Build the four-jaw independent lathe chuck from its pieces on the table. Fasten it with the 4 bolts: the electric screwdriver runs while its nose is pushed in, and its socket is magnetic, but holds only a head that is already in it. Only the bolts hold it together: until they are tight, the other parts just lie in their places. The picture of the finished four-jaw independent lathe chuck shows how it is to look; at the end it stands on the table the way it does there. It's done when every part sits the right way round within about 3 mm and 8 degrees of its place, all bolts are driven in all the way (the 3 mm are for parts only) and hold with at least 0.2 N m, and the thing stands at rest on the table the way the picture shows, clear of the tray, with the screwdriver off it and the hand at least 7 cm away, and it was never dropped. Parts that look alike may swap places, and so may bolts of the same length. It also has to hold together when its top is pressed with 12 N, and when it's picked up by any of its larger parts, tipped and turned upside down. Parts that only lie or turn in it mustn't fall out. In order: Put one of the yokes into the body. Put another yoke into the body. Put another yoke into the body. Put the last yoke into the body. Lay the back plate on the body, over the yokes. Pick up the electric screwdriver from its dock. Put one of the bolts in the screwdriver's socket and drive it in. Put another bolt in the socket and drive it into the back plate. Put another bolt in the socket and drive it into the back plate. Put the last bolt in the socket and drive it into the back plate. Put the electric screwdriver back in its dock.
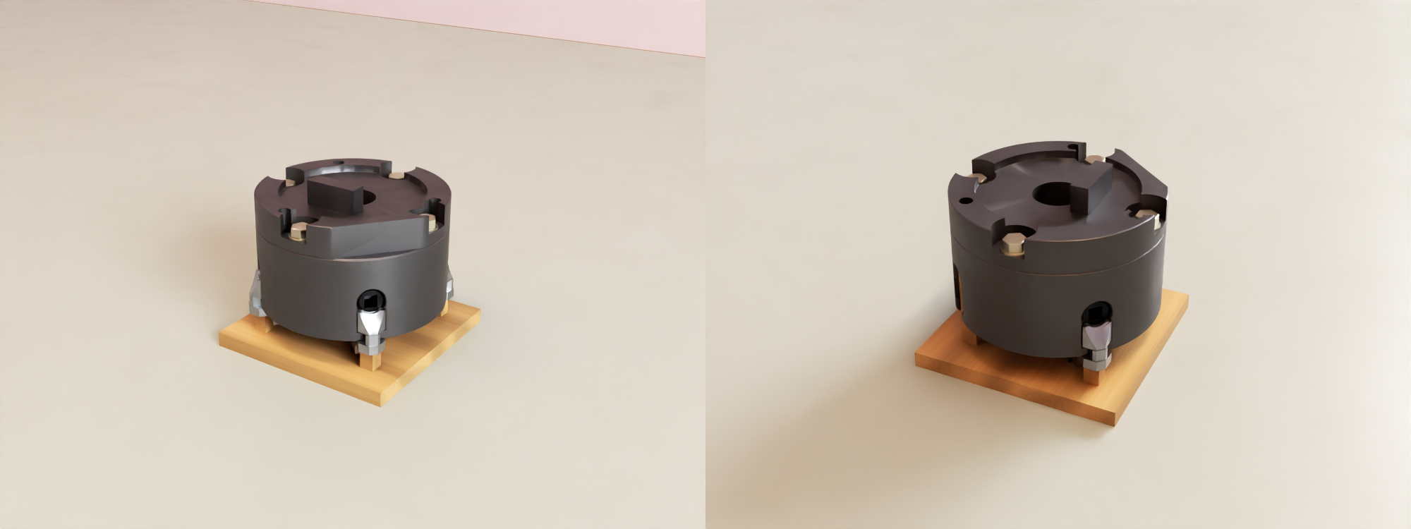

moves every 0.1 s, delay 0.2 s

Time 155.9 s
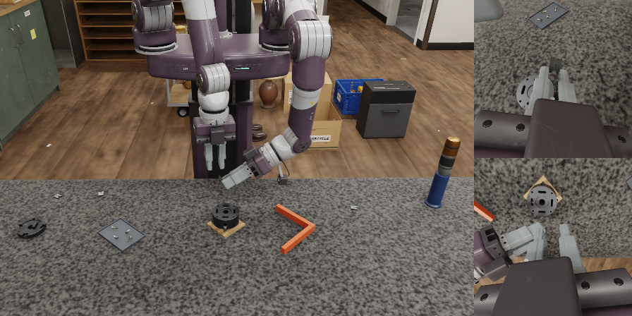C532 R487637458499600500403499477020e470522492 L491658469411539476484523596013e547569478

R537501494500498499500 L532491499506498520500
R531503496 L525493502504500515500
R525505498 L518495503503501511500
R519506500499499499500 L512497503502501507500
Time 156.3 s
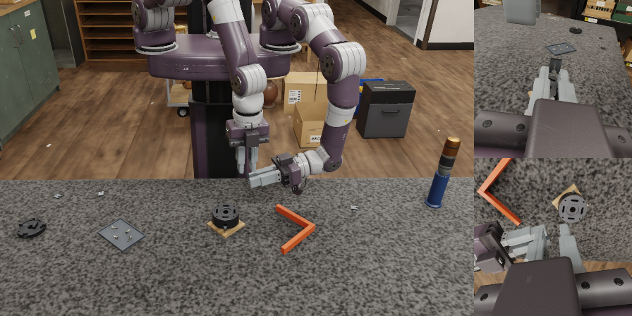C532 R505638455499600500404499473020e478530493 L506652466405508471471504596013e563580485

R513507502 L505498502
R508507503
R504504502
R502502501
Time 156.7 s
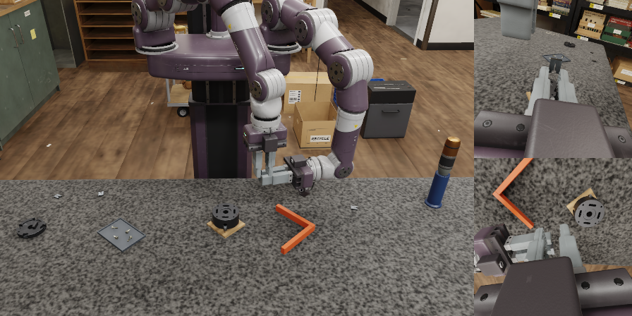C532 R513641455499600500404499472020e482534493 L511651467404500472472500596013e565583487

R501501501
hold
hold
hold
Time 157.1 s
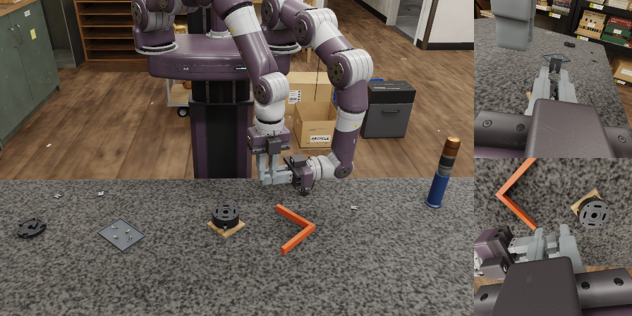C532 R514642455500600500404500472020e483535493 L511651467404501472472500596013e565583487

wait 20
R498499502500500500495
R498499504
R497500508
R495502513
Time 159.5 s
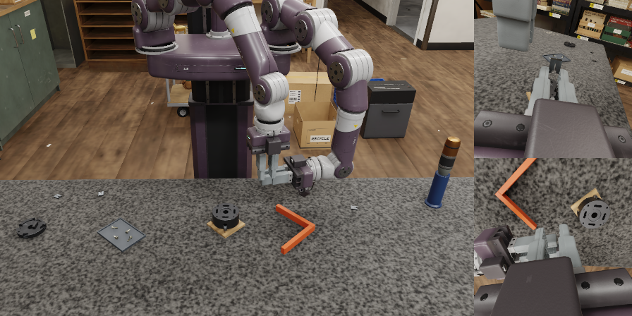C532 R514642456500600500404500472015e483535494 L511651467404501472472500596013e565583487

R494503516
R495503517
R495504516
R495503512
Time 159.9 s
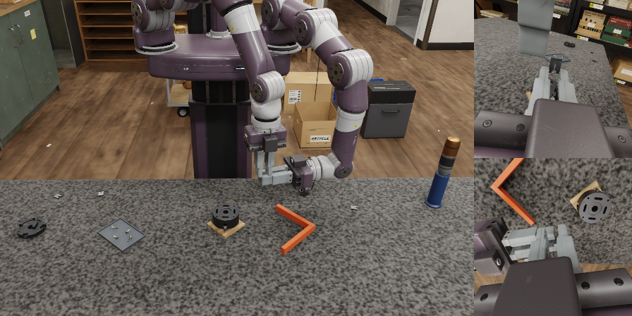C532 R512644462500600500404500473015e483532495 L511651467404501472472500596013e565583487

R496503509
R498503506
R499502503
hold
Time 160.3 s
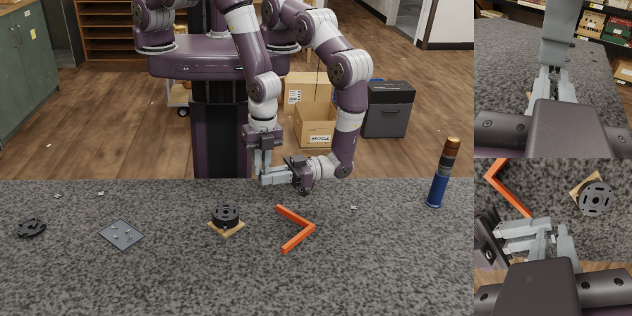C532 R511646466500600500404500473015e484532496 L511651467404501472472500596013e565583487

hold
R499499502500500500485
hold
hold
hold
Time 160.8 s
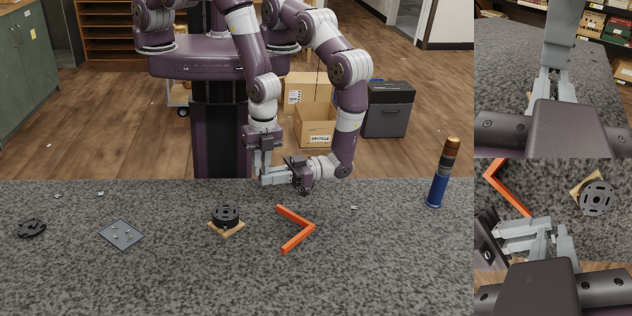C532 R511646466500600500404500472004e484532496 L511651467404501472472500596013e565583487

hold
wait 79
L499499501500500500514
L499499501500500500513
hold
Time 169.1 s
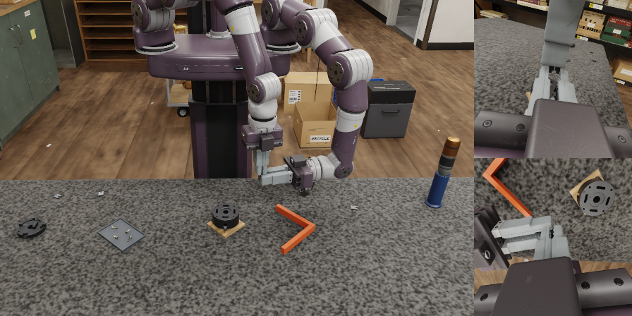C532 R511646466500600500404500472004e484532496 L511651467404500473473500596027e565583487

R498499500 L501499501
L503499502
R496499500500499499500 L507499500499499500500
R494499500501497499500 L511499497499497499500
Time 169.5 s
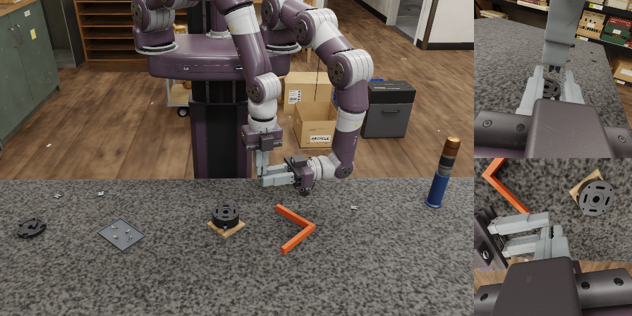C532 R511646466500600500404500472004e484532496 L512651467404500472472500596026e566583487

R492501500501493500500 L516500493498494497500
R489503500502488500500 L520501490496492495510
R486505501503482499500 L522502487495491492500
R484507501503477499500 L523502483494490489500
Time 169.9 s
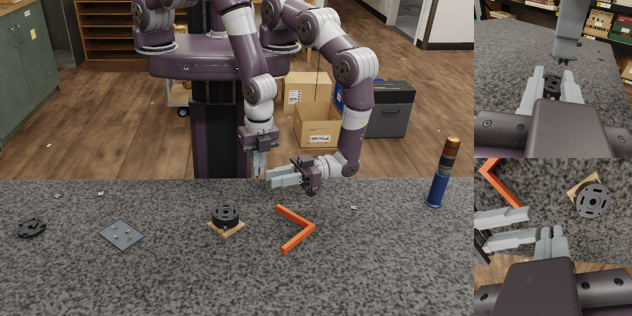C532 R508647466500600502407501462004e482532495 L519652464406503465465504594026e570582490

R482509501504472498500 L523504481493489485500
R480510501505467497500 L522505480492489482500
R479510501506464496500 L522506480493491480500
R478511502506464496500 L522506481494492478500
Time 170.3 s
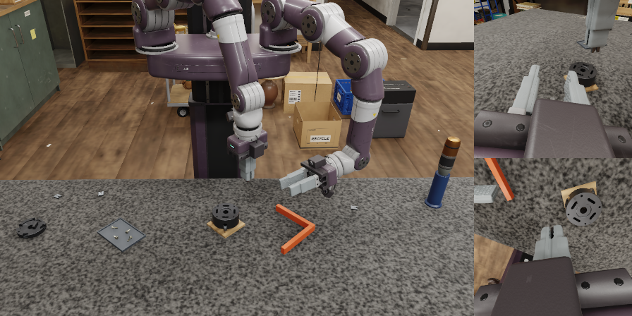C532 R500651465501600509431507428004e478535491 L529654456415517450454523586036e575576491

R480512502505467496500 L524507484495492477500
R483512501504470495500 L526507487496493476500
R486514501503475496500 L528506488497494476500
R488516501502481497500 L529505490498495476500
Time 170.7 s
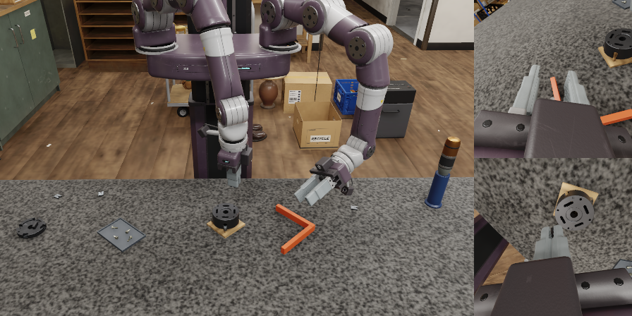C532 R492656466501598518476518405004e473540486 L540657448432539439456545578036e576566491

R491517502501487497500 L531506493500495476500
R495516501501492498500 L532506496502496477500
R497514501 L532506499503497477500
R499512501 L533506503504498477500
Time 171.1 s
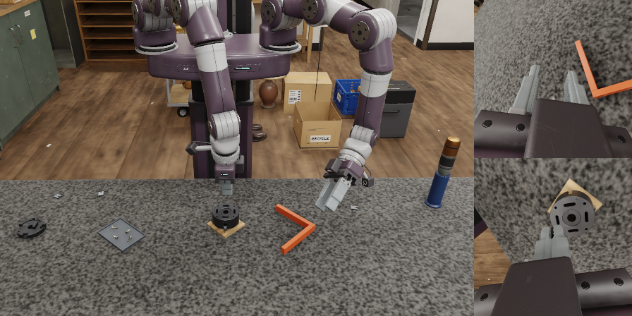C532 R489664466501598521498521402004e472547483 L554661445453559435470559575036e576558491

R499509501 L533506506506499477500
R499505501 L533505508508500478500
R499503501 L532505512509501479500
L531505515511501480500
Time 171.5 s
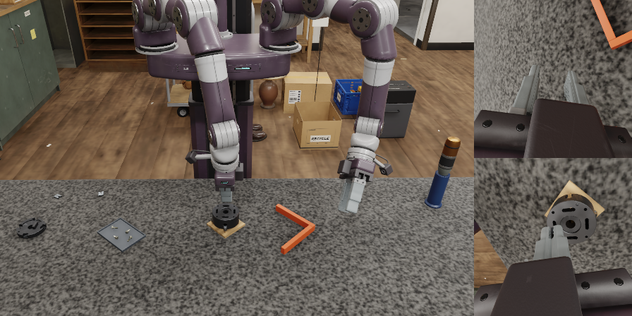C532 R488668466501598521498521402004e472551482 L569664447477576440489559580036e575551492

L529505518512501482500
L527506521514502484500
L524506524516503486500
L520505527517503488500e499495498
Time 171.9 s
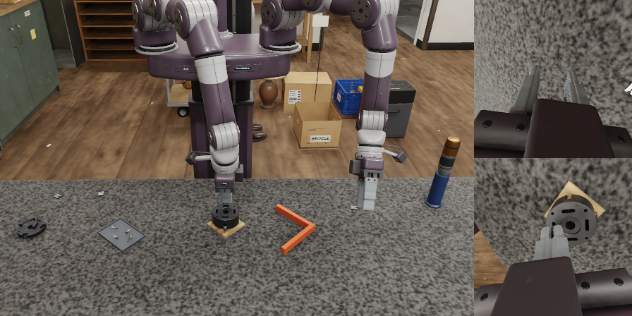C532 R488669466501598521498521402004e472551482 L583666454497589455506545589036e575547493

L516505530517504490500
L513505531518505492500
L509507530518505495500
L504508528516504498500
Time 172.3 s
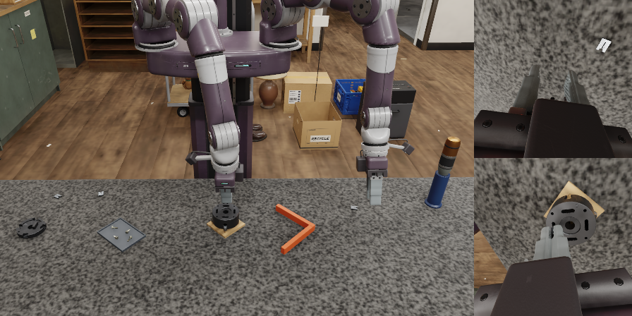C532 R489669466501598521498521402004e472551482 L591669467509597479517520597036e574546494

L497510523513503501500e496512503
L488513516510503505500
L484514509506503507500
L488513504502502506500
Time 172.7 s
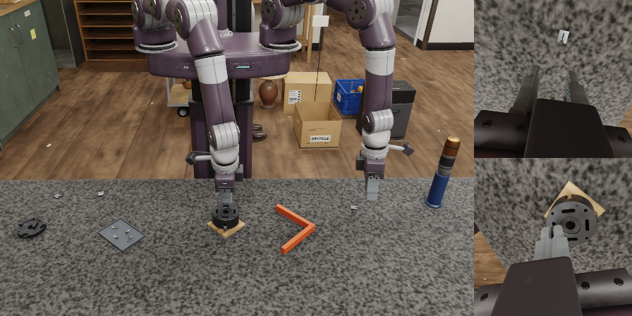C532 R488669466501598521498521402004e472551482 L589674477506600498522501597036e574550494

L493512502501501503500
L496510501500501501500
L498506501
L500503501
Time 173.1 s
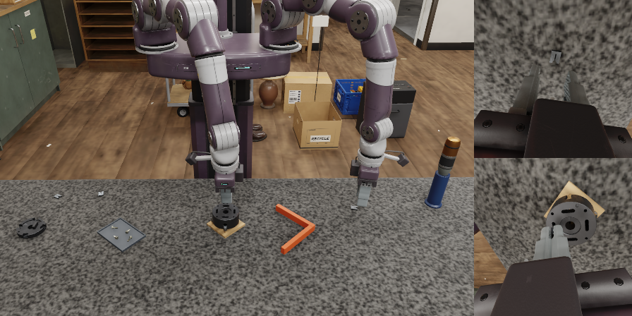C532 R489669466501598521498521402004e472551482 L586680478500600501525499597036e575555493

hold
hold
hold
hold
hold
